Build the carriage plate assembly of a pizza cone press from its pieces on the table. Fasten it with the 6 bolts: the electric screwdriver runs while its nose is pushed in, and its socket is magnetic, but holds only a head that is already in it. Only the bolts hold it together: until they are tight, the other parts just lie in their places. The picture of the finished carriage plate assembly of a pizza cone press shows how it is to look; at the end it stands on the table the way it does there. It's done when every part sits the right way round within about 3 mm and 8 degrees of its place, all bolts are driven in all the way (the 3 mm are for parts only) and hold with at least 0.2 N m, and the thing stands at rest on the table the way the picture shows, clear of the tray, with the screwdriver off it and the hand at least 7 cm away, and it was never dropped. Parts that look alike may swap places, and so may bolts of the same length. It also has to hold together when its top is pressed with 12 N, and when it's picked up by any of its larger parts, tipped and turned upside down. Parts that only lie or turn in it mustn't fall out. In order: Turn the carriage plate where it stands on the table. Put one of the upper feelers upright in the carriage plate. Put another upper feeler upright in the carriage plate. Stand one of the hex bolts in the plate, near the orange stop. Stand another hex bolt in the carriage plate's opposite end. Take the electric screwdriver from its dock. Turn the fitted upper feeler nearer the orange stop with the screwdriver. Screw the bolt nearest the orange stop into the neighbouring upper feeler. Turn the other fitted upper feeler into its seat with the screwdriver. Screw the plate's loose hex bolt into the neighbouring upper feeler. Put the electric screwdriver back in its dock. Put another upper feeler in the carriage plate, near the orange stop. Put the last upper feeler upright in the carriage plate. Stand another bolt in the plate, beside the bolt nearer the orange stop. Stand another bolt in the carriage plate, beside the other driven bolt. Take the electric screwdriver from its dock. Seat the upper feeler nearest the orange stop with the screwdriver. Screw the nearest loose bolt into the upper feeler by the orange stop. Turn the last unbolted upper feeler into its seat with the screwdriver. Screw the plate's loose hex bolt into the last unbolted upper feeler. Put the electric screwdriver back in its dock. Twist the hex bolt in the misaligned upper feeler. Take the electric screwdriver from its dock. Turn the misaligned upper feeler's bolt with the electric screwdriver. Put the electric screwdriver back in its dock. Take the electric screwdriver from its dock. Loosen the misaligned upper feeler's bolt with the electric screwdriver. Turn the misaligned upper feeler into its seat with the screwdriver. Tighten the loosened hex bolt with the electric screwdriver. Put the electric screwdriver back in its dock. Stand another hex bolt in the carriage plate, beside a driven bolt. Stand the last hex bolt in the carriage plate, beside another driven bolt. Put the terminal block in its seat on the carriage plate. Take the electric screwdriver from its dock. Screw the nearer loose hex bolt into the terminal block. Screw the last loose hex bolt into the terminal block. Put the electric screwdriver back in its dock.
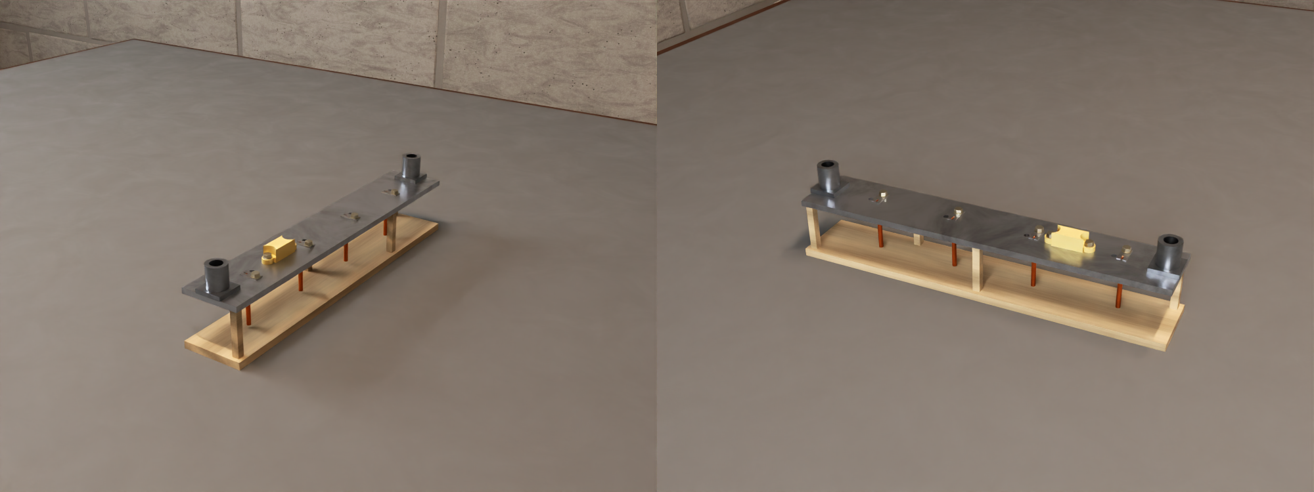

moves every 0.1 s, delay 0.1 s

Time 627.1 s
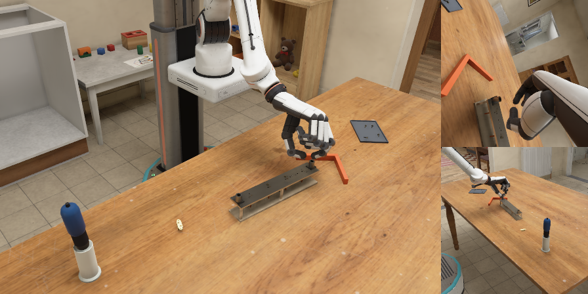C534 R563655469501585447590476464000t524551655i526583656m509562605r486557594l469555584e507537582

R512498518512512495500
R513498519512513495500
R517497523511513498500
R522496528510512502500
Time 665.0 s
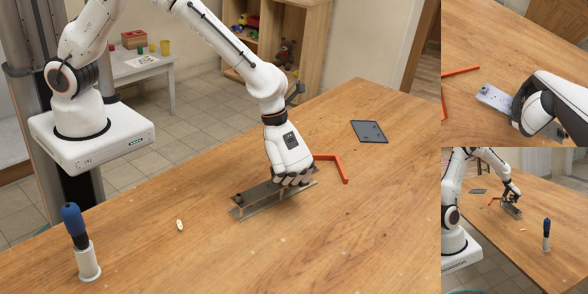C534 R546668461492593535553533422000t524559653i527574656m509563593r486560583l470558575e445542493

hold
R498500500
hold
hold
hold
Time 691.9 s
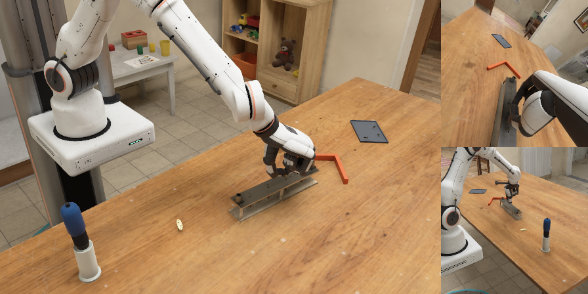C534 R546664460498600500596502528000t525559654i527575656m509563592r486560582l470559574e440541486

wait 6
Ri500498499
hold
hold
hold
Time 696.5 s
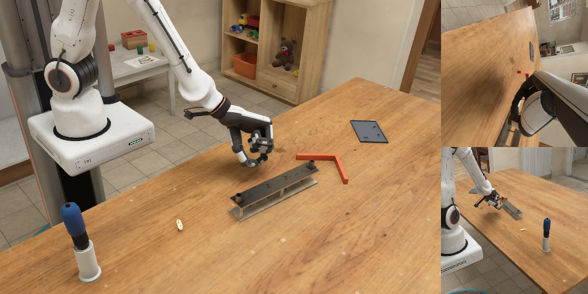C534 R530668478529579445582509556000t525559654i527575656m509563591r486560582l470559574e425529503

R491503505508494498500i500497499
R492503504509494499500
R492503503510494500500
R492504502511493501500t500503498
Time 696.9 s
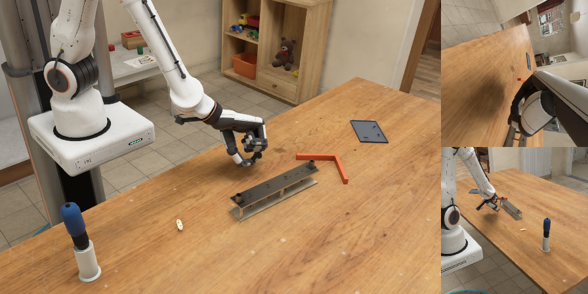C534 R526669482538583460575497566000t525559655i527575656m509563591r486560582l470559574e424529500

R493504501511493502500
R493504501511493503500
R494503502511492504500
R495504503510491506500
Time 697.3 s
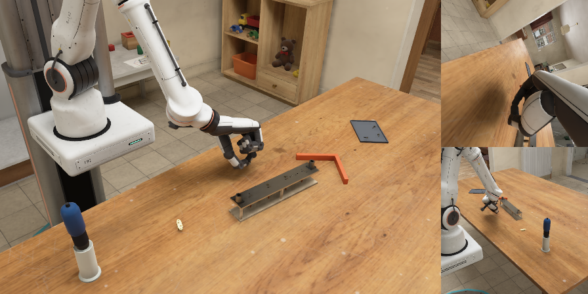C534 R523671485539589478567488573000t525559655i527574656m509563591r486560582l470559574e426531495

R496503503509489508500
R496503504508488509500
R496503503506488510500
R496503503504487510500
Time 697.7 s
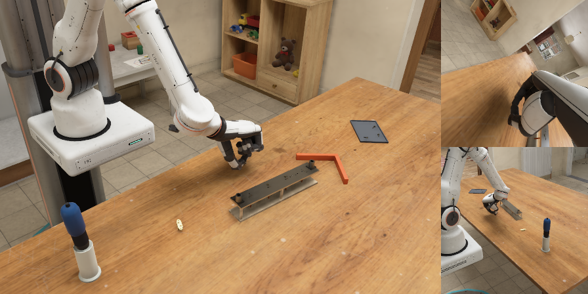C534 R520673489531595496555485582000t524559655i527574656m509563591r486560582l470559574e431534490

R496502503501487511500
R496502504500487512500
R497501504498487512500
R497501504496487511500
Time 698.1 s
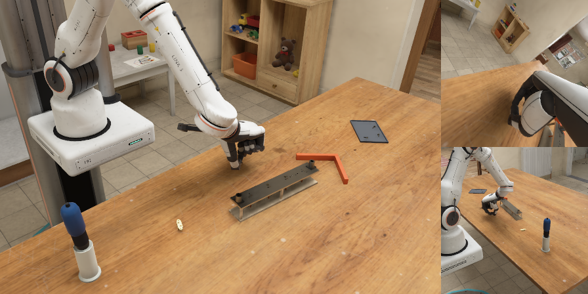C534 R518675491517599502541491591000t524559655i527574656m509563591r486560582l470559574e437538487

R498504505496489510500
R498507505497492507500
R498508504498495504500
R499505501
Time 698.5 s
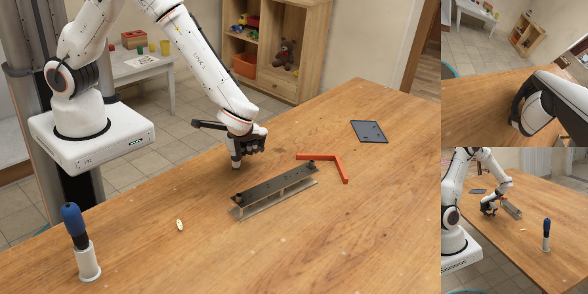C534 R516678494501600499525501597000t524559655i527574656m509563591r486560582l470559574e443542488

R499503500
hold
hold
hold
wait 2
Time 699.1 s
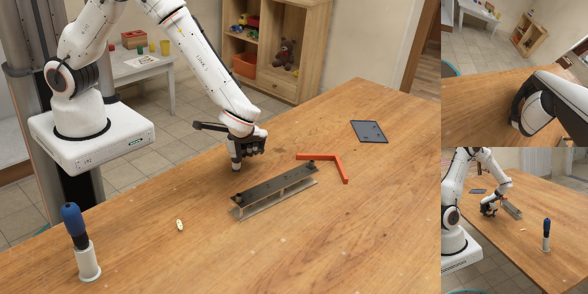C534 R516680494501600498524502597000t524559655i527574656m509563591r486560582l470559574e445543488

R499500499
R500501499500501500500
R500502500
R499501500500500501500t500502499i500499500
R499500500t500501500i500499500
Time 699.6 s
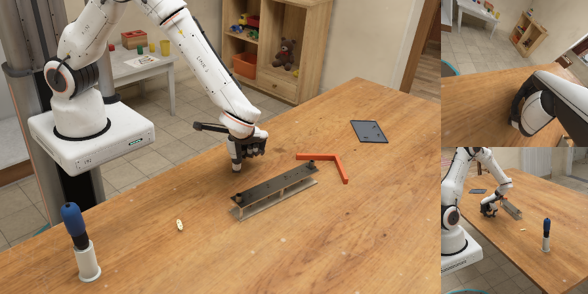C534 R516680494500600498525502597000t524559655i527574656m509563591r486560582l470559574e445543488

Rt500499500i500501500
Rt500498500i500502500
Rt500497500i500503500
Rt500496500i499504500m500500502r500499502l500499502
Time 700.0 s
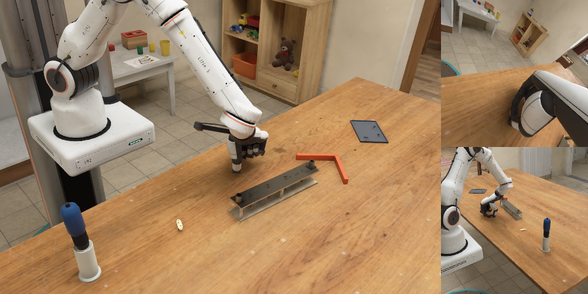C534 R516681494500600498525502597000t524558655i527576656m509563591r486560582l470559574e446544488

Rt500494500i499506500m500500503r500500504l501497504
Rm500496506r500499505l501497505
Rm500499509r500500505l501497505
Rr499500505l500498504
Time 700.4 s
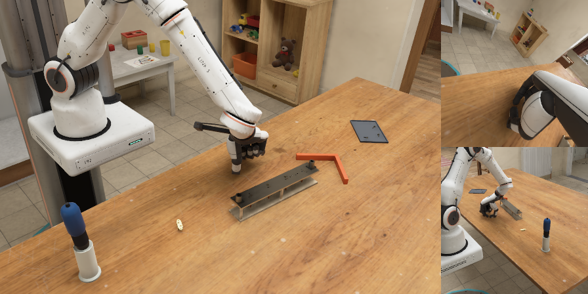C534 R516681494500600498525502597000t524552655i526582656m509560596r486559586l470556578e446544488

Rm500502505r500500503l500499503
Rm500500503r500500503l500500502
Rm500500503l500501502
Rr500499502
Rm499501502l500501502
Rr500499502
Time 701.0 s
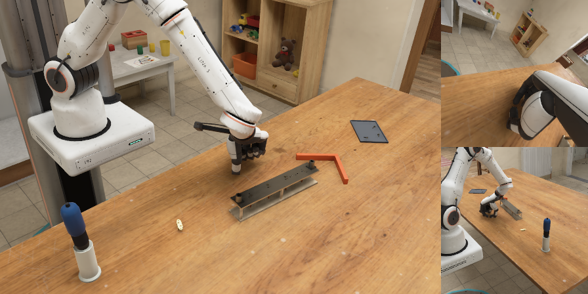C534 R516681494500600498525502597000t524551655i526583656m509561605r486558592l470555584e446544488

hold
Rr500499501
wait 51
R499498500
R499494500
R500491500501499502500
R503491500504498506500
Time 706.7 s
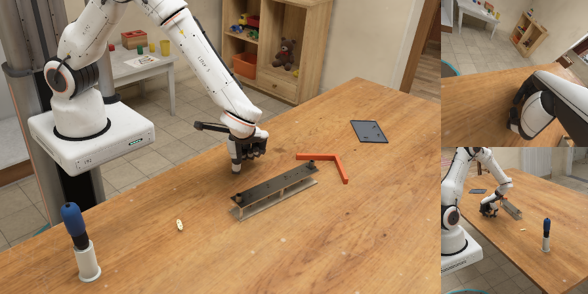C534 R516680494500600498525502597000t524551655i526583657m508562605r486557594l470556585e445543488

R506494500507496510500
R507496500507493513500
R508498501506491514500
R508499502503489514500
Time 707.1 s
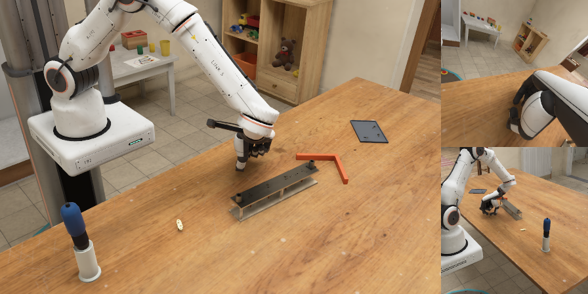C534 R518677494486599506518497598000t524551655i526583657m508562605r486557594l470556585e452550486

R507499502501488514500
R506497502499488513500
R506497502497487512500
R506498502494487511500
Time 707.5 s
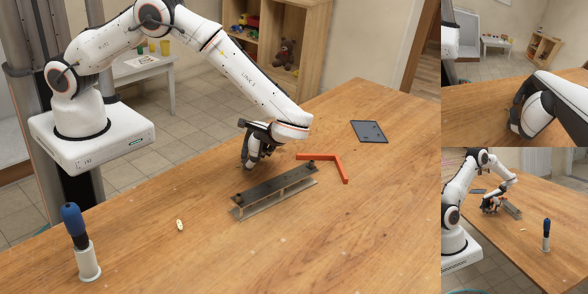C534 R521676495466594504502497600000t524551655i526583657m508562605r486557594l470556585e464564486

R506499502493487510500
R505500502493488509500
R503502502494491506500
R500504502
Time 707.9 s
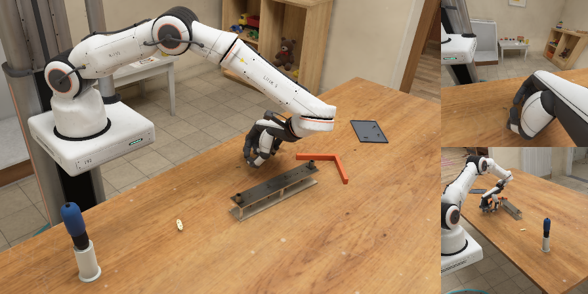C534 R522675495454588490485503599000t524551655i526583657m508562605r486557594l470556585e473576491

R498503501
R498501500500500500500
hold
hold
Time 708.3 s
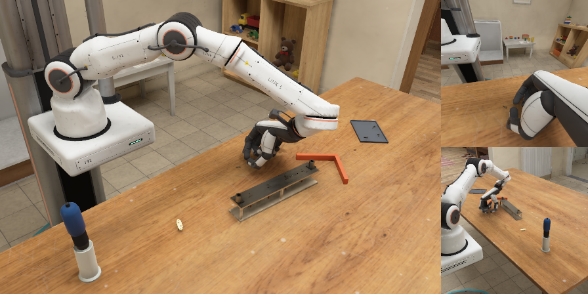C534 R523677495451586484479506598000t524551655i526583657m508562605r486557594l470556585e474579492

hold
hold
R499499500
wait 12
R498499500500499500500
R496500499
R494501499500498500500
R488501497500495500500
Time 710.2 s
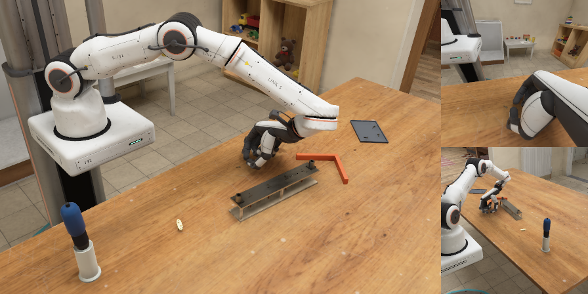C534 R522677495451586483478506597000t524551655i526583657m508562605r486557594l470556585e474579492

R485501496500493500500
R487501496500494500500
R492502498500496500500
R495503499
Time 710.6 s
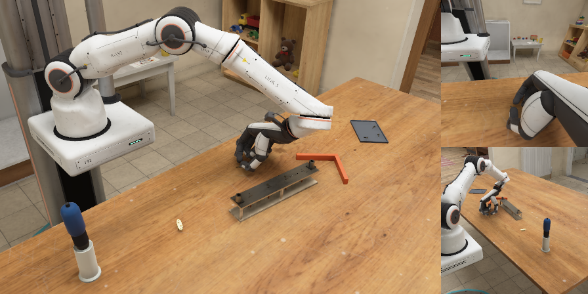C534 R517678493453586479469506595000t524551655i526583657m508562605r486557594l470556585e473576493

R497503500
R498504500
R499503500
R499502500
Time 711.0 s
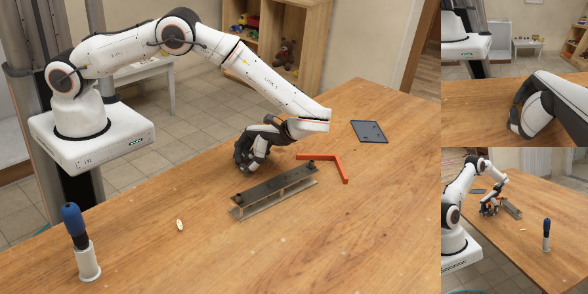C534 R516680493453585479468506595000t524551655i526583657m508562605r486557594l470556585e473576493

hold
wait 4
R499500500
R498500501
R498500501
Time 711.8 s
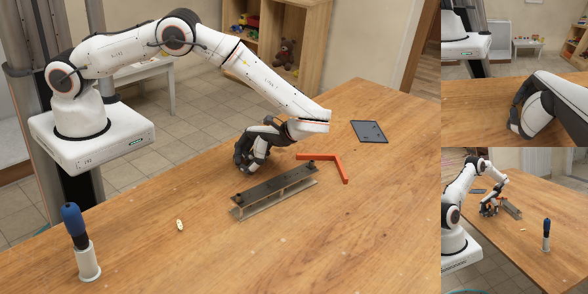C534 R516681493453586479469506595000t524551655i526583657m508562605r486557594l470556585e473577493

R499501501
hold
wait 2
R498501500500501501500i500499501
Ri499499501
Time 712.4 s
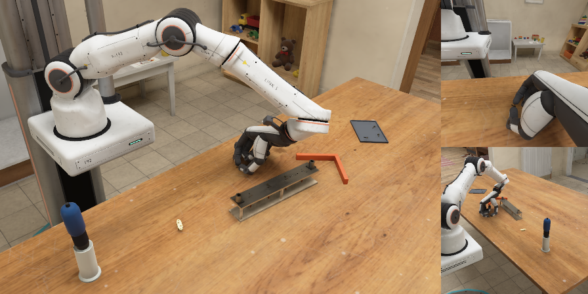C534 R516681493453586479468506595000t525551655i526582656m508562605r486557594l470556585e473577493

R499501500500500500500
Rt499501500
R499500500
R498500500
R498500500500500499500
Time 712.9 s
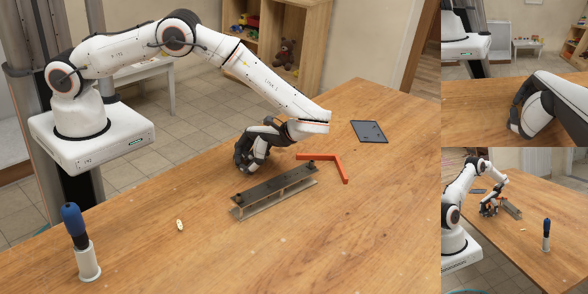C534 R516681494452585479469506595000t524551655i526582657m508562605r486557594l470556585e474577493

hold
hold
Rt501500500
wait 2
Ri499501501
Rt500505500i501495500
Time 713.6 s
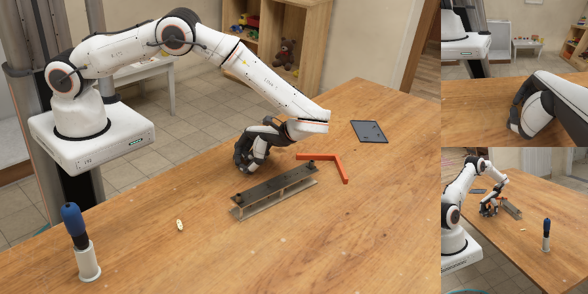C534 R516681494453586479469506595000t525552655i526582657m508562605r486557594l470556585e473576493

hold
hold
R499499500t499504500i500495500
Rt500500499i500499499
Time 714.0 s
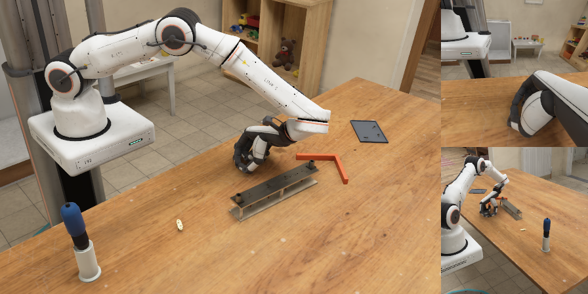C534 R516681494453586479469506595000t525556655i527578657m508562605r486557594l470556585e473576493

Rt500500499i500498499m500500497r500501497l500500497
Rt500502498i500497498m500500495r500500496l500500496
Rt500503499r500500496
Rm500500496r500500496l500501497
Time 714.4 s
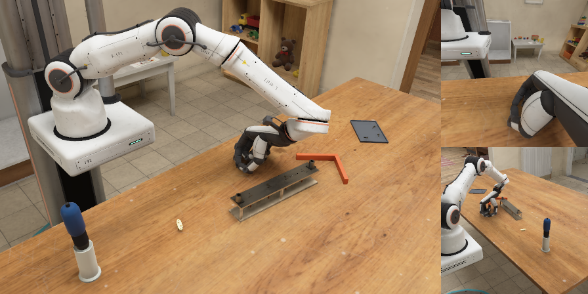C534 R516681494453586479469506595000t524556654i526576656m509562601r486557591l470556581e473576493

Rm500500497r500501497
Rm500500497r500501497l500501498
hold
R498498500
